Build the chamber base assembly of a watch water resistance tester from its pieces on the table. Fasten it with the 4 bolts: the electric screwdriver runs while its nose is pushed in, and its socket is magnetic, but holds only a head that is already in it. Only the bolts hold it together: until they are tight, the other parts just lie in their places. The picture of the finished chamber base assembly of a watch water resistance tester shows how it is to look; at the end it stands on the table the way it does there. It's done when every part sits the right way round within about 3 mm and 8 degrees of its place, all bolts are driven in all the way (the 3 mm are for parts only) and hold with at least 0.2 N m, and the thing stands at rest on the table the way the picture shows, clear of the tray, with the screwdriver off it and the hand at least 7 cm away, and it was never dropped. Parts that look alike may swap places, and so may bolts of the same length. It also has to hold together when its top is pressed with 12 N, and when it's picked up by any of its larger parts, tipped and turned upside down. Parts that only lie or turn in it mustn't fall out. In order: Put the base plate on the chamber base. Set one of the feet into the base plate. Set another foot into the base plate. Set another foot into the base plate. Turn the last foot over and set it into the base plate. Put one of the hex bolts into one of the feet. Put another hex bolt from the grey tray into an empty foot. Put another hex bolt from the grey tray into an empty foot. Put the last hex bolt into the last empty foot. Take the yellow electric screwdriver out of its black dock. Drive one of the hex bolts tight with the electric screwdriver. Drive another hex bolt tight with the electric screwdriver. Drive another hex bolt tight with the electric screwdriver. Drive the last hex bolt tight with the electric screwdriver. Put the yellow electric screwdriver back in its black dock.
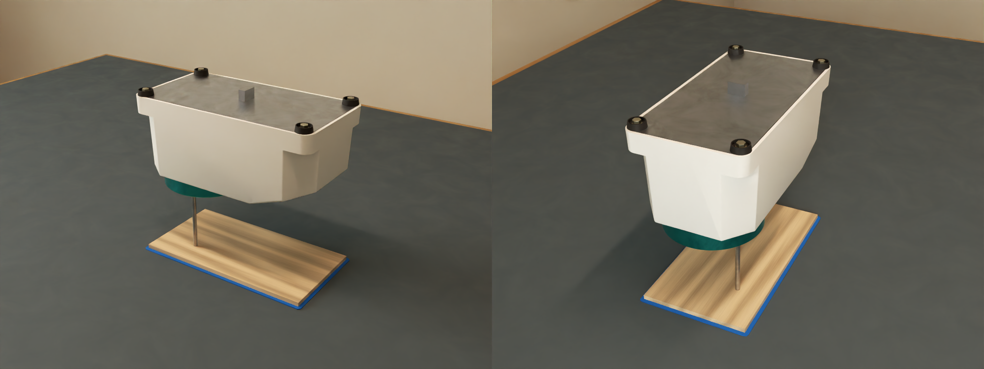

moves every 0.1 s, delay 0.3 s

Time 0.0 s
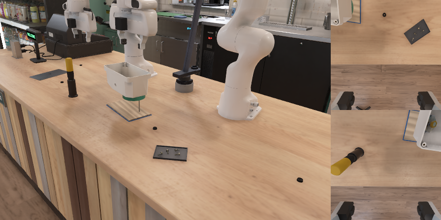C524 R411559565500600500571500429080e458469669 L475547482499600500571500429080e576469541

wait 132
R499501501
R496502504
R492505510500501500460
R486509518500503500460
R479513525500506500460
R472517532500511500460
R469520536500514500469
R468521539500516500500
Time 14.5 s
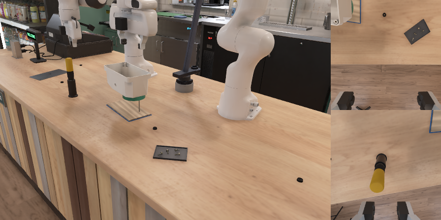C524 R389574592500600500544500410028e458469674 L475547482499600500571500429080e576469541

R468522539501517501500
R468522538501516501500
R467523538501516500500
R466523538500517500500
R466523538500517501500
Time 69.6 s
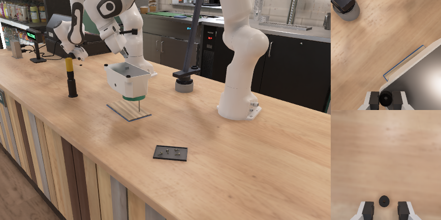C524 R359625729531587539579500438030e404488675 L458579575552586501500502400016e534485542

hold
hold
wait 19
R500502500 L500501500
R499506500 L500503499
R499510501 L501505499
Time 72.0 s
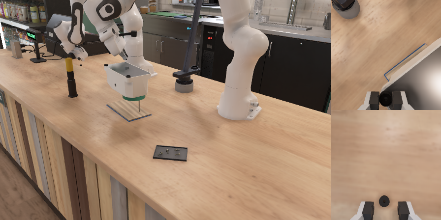C524 R359625729531587539579500438030e404488675 L458580575551586502500502400016e534485541

R499512501499500500500 L501506499
R500513501 L500506500
R500510500 L500505500
R499507500 L500504500
R499504500
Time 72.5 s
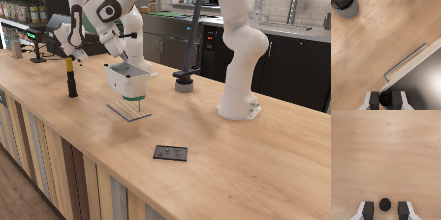C524 R359631729531587538579499438030e400491675 L458583575551586502500502400016e533486541

R499503500 L500502500
R500502500
hold
R500501500
hold
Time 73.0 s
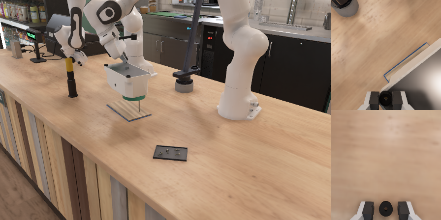C524 R358633729531587538579499438030e398493675 L458584575551586502500502400016e533486541

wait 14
R500500500500500500470 L500501500500500500515
L500501500500500500514
hold
L500500499
hold
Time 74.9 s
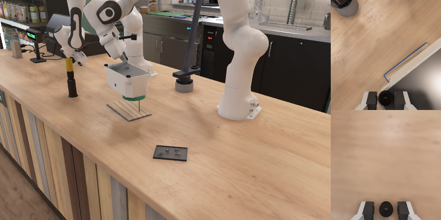C524 R358633729531587538579499438017e398493675 L458584575551586502500502400031e532486541

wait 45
R500499500 L500499500
R500494500 L500494500
R501488498 L500489500500499501500
R505481490 L500484499501496503500
R510477479499500498500 L500481499503491505500
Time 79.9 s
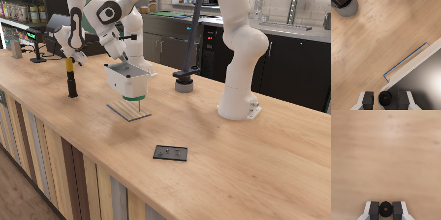C524 R358633729531587538579499438016e399492675 L458584575551586502500502400030e533486541

R515475467498499496500 L499480500506484509500
R519475460496498493500 L499481500508479512500
R522475455495497491500 L499481498510475513500
R524476454493497489500 L498480497512473512500
R525478454492497488500 L498480495513473511500
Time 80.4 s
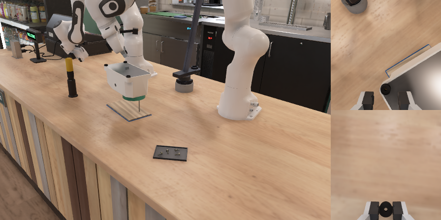C524 R363622719533587537580496440016e412482672 L457575575541590515516509402030e544478541

R525479455491497488500 L499480494514474510500
R524479454491497489500 L499480491515474509500
R524479454491497489500 L499481489516474509500
R524479453490497489500 L499483486517475507500
R524479452490497489500 L500485485519476506500
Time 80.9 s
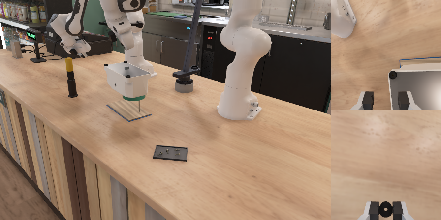C524 R377608693548583528580471448016e428474671 L457563572504586550558539428030e564471545

R522479452490498489500 L500488483520477505500
R521480452490498489500 L499490483521478505500
R522480453489498490500 L499492482522479504500
R524480453489498490500 L500493480524480504500
R525480452488498491500 L501494480525482504500
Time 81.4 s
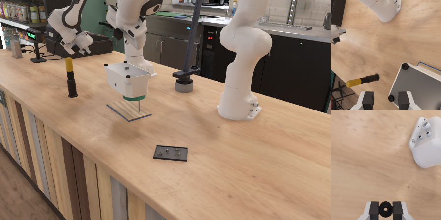C524 R389597668561577517575449459016e439471670 L456556564468563571574563477030e576469548

R525481452488498491500 L500496480526483504500
R524481452488498491500 L499496480526485503500
R524482452488499491500 L499496479526486503500
R523481452488499491500 L499496481523489503500
R523481451488499491500 L498497484519492503500
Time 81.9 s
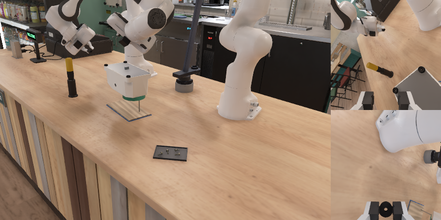C524 R400588646571570507569433473016e446469670 L456553555442529576569567527030e577469546

R524481451487500492500 L495498490513496502500
R525482452487500492500 L492499495507498501500
R525482453487500492500 L491499501503499501500
R524482454487500492500 L493500505
R524480454487501493500
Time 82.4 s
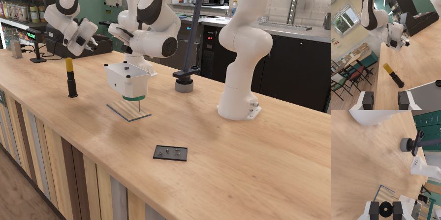C524 R413578621581559496559419491016e449469669 L454551547430502571560554558030e572470541

R525478453487501493500
R525479452486501494500
R524480451486501494500 L500500500
R524481451486502494500
R525482451487502494500
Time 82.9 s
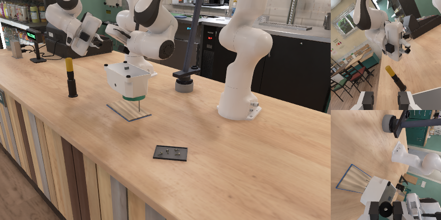C524 R426568597587546485548413510016e450469667 L452551548429500570559554560030e571470541

R525482452487503494500
R525483453487503494500
R524483455489503496500
R523485459493502497500
R519488466496502498500
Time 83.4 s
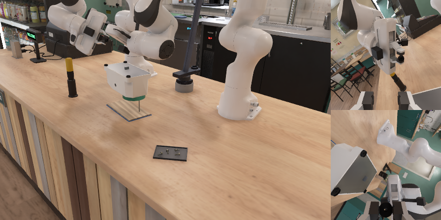C524 R440557569591531472539414532016e449470661 L452551548429500570559554560030e571470541

R515492474497501499500
R510496483
R507499489
hold
hold
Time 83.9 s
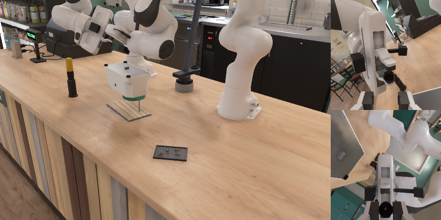C524 R450552553591527470537416539016e449470657 L452551548429500570560554560030e571470541

R500500500
hold
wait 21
L498500502
L496500504
L495499506501501500500
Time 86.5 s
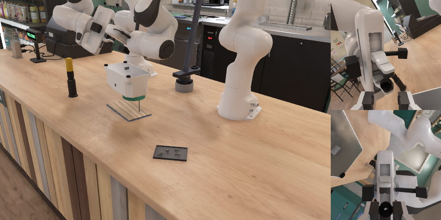C524 R450552552591526469538416538016e449471656 L452551548429500570559554560030e571470541

L496499506
L496500505
L497500503
L498500502
L499499502
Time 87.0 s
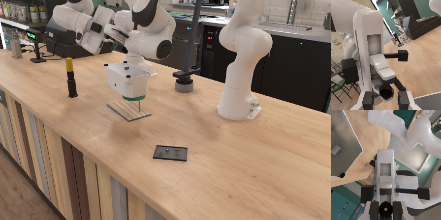C524 R450552552591526469538416538016e449471656 L450551551430500571560553560030e569470541

hold
hold
hold
hold
hold
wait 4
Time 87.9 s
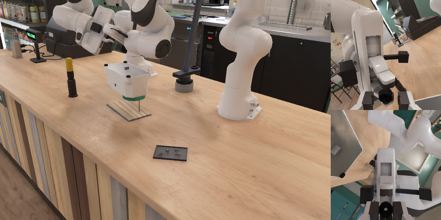C524 R450552552591526469538416538016e449471656 L449551551430500571560553560030e569470541

hold
hold
hold
hold
L500500500500500501470
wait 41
R500500500500500500515
R500500500500500500514
hold
hold
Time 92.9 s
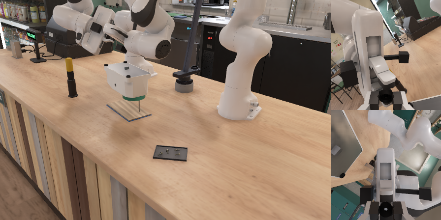C524 R450552552591526469538416538016e449471656 L449551551430499571559554560016e569470541

hold
R498500502 L502500497
R495501505 L507500493
R489500510 L512500487496500498500
R483500515 L516500484491500495500
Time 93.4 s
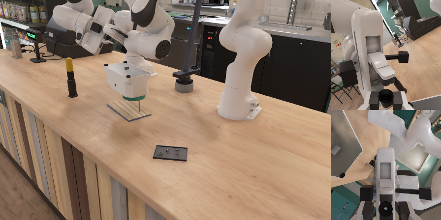C524 R450552552591526469538416538030e449471656 L450551551430499571560554560016e569470541

R480499517500501500500 L520502483484501490500
R482500516 L522505483477502486500
R486500513 L524507484472502484500
R491501509 L526511487471503483500
R496500504 L527515494471504482500
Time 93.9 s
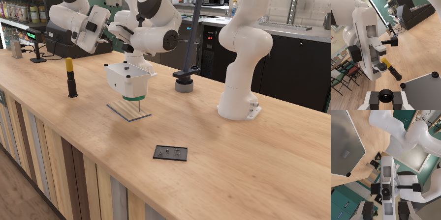C524 R441552560591526468538416538030e448470659 L460553542433528569569558544016e580469546

L525519502471505482500
L523521504471506482500
R500500500 L523523502471507481500
L523524497472507480500e503505522
L523524492473508480500
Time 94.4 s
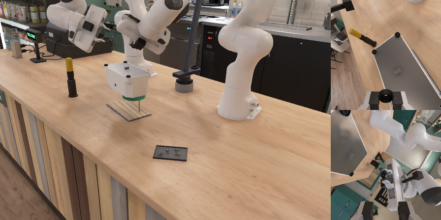C524 R440552562591526468538416538030e448470659 L472561540452573549587548512016e593471557

L520523490475508480500
L517523492477508481500
L512523495481507484500
L508522496487505488500
L505519498493503493500
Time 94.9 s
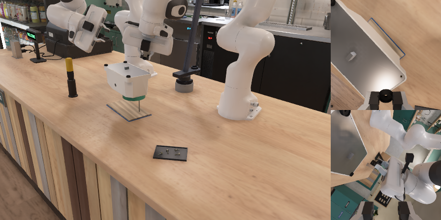C524 R440552562591526468538416538030e448470660 L484574536491599509598510482016e590472565

L503514499
L502508500
hold
hold
hold
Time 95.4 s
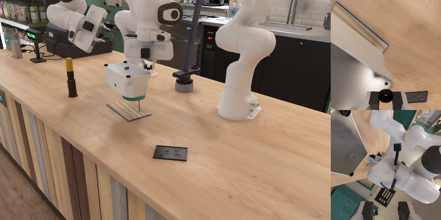C524 R440552562591526468538416538030e448470660 L486582535500600500598500478016e584472564

hold
L499500500
hold
hold
hold
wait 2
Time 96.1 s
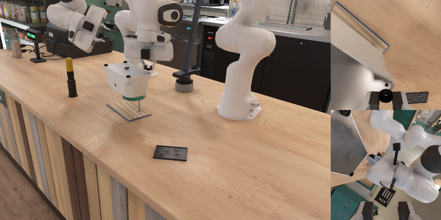C524 R440552562591526468538416538030e448470660 L485582535500600501598500478016e584472564

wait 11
L500502500
L500504500
L501506500
L501506500
L500505500
L500504500
L500503499
L500502499
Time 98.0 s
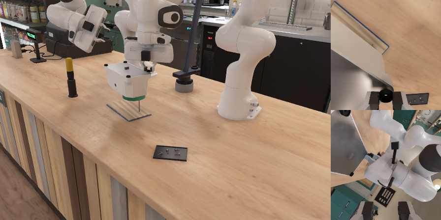C524 R440552562591526468538416538030e448470660 L486584535500600501598500478016e583471563

hold
hold
L501500500
hold
L500500500
hold
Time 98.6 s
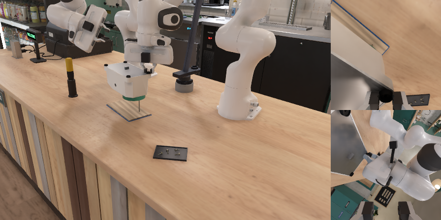C524 R440552562591526468538416538030e448470660 L486585535500600501598500478016e582471562

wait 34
L500500500499500500514
hold
L500500500500500500500
hold
L500498500
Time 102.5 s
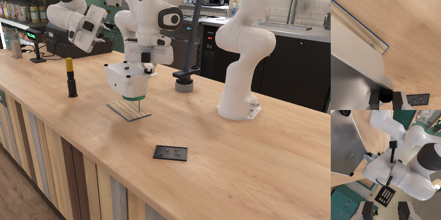C524 R440552562591526468538416538030e448470660 L486585535500600500598500478027e582471563

L500494500
L502489497500501500484
L505486488500502500500
L509486477500504500500
L514492464500509500500
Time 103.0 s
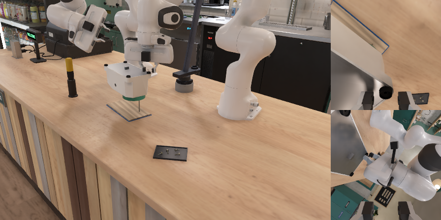C524 R440552562591526468538416538030e448470659 L486582534500600500597500477030e584472564

L517497456500514500500
L520501451500517500500
L520503449500519500500
L521506448500519500500
L521508449499519500500
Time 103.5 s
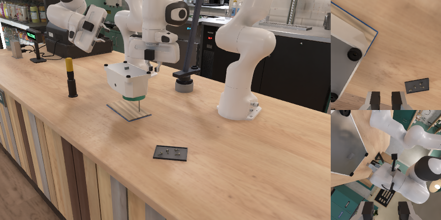C524 R440552562591526468538416538030e448470660 L494579513499600501589501455014e587471563

L522509448499519500500
L521510449499519500500
L521514451499518500500
L520518453499518500500
L518524455499519500500
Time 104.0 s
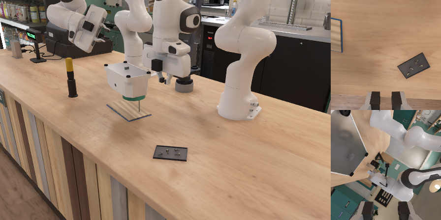C524 R440552562591526468538416538030e448470660 L506584486499600501567501426014e582469552

L516529458499519500500
L515535462499519500500
L513540467499518500500
L510545473499518500500
L507548480499518500500
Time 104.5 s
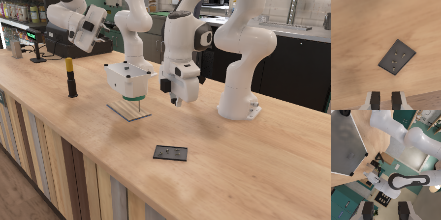C524 R440552562591526468538416538030e448470660 L514596465500600501540501409014e572470533

L505548486499516500500
L503544492499512501500
L501537496499506501500
L500529499499503501500
L499520501
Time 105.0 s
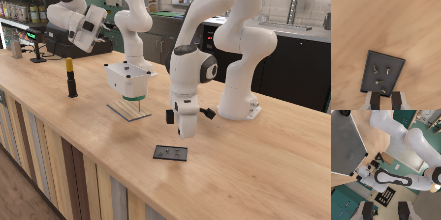C524 R440552562591526468538416538030e448470660 L518622455500600501510501401014e561479510

L499511501500500500500
L499504500
L500502500
hold
hold
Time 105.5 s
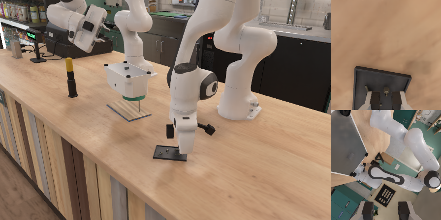C524 R440552562591526468538416538030e448470660 L518629455500600500509500400014e557484503

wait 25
L500503500500501500500
L500505500
L500506500500502500500
L500505499
L500505499
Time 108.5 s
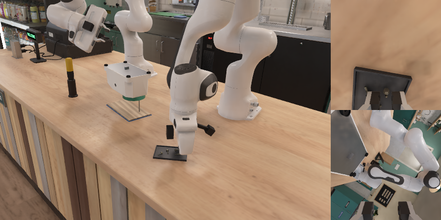C524 R440552562591526468538416538030e448470660 L518630455500600500508500400014e556485502

L500504500
L500503500
hold
hold
hold
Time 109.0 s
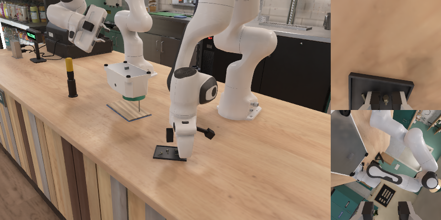C524 R440552562591526468538416538030e448470660 L518633455500600500506500400014e555487500

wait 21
L500500500500500500486
hold
hold
hold
hold
hold
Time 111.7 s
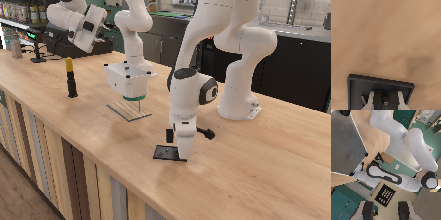C524 R440552562591526468538416538030e448470660 L518633455500600500506500400008e555487500

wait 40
R498500501 L500497500
R493499503500500501500 L500492500
R485499506501500503500 L497484502501499500500
R477498509502500506500 L492475508503497500500
R468498513504500511500 L486469515508492498500
R461497517506500517500 L481466522515486496500
R457497522507500520500 L476465527520481494500
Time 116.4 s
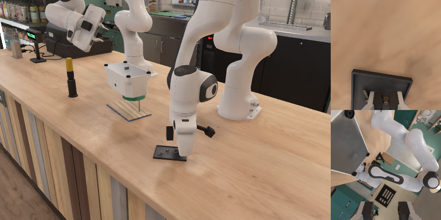C524 R435552564590529468540416537030e447470660 L517628456500600501508501400008e558483505

R455496526507500522500 L473465529522478492500
R454496530508500523500 L471466531523478490500
R454496531508499524500 L471467532523479488500
R456497534509499524500 L471468533524480486500
R459497537509500523500 L472468533524481484500
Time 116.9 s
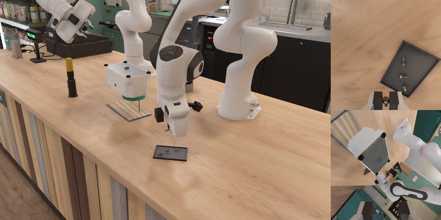C524 R412550577573563474568432527030e452469667 L504609470505594535543530415008e561478514

R462496540508500523500 L471468532523482482500
R464495543508500523500 L470469532523483481500
R466494544509500524500 L469471533523484480500e487514481
R470494545509500523500 L469472534523486479500
R474494543508499522500 L469473533522488478500
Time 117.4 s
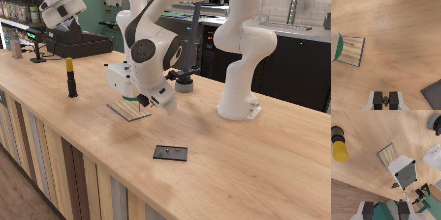C524 R392549595544588484589459520030e461469676 L491594486510573567576538447008e556481511

R478494540507500520500 L469475532521489477500
R483495534506500516500 L470478530520491478500
R488497529504500510500 L473482527517494481500
R491499522503500506500 L477487523513496486500
R493498515 L481494520509498492500
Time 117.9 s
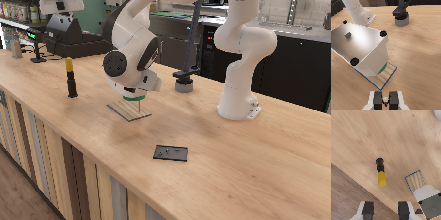C524 R378546617508600496598493516030e474472683 L475579503513539591596516479008e548488503

R496499508 L486501514505498496500
L493506508502499498500
L498506503
L500504501
hold
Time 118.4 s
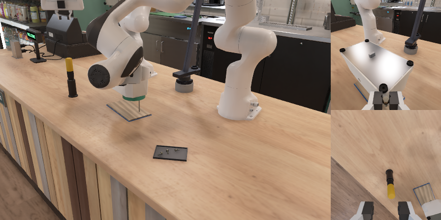C524 R374545626501600499599499516030e477473685 L465575513514520597599501486008e543493501

R500500500
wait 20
L500500501
L500500505
L501501509
L502501512
L502501512
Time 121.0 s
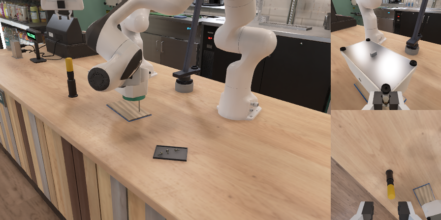C524 R374545626501600500599499516030e477473685 L465577515514520597599501486008e542493501

L502501512
L502502510
L501503507
L500503503
L500503500
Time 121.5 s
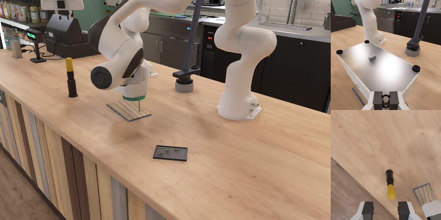C524 R374545626501600500599499516030e477473685 L466577521514520597599501486008e543491503

hold
hold
hold
hold
hold
